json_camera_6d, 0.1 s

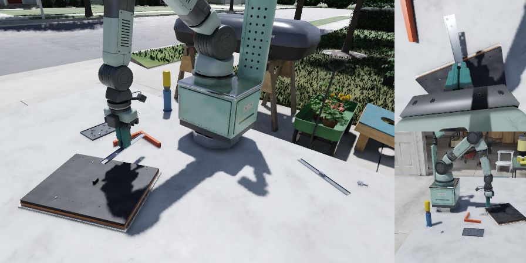R -238 37 817, -3 87 49, 90 24 -37, 7. Camera 527, 3 -88 -48
{"arm": {"position": [-0.238, 0.037, 0.817], "rotation": [0.438, -0.429, 0.790, 0.898, 0.239, -0.369], "gripper": 0.007}}

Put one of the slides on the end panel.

{"arm": {"position": [-0.211, 0.066, 0.784], "rotation": [0.366, -0.439, 0.820, 0.930, 0.202, -0.307], "gripper": 0.000}}
